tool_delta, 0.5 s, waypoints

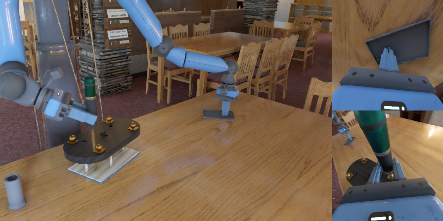R -202 354 795, 88 44 17, 19 0 -98, 30. L 306 558 1348, 1 100 -1, -82 1 57, 2. Base. Camera 573, 1 38 92, 100 -3 0

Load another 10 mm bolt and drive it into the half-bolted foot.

R498500501500500500470 L500500503500501500498 B500500500
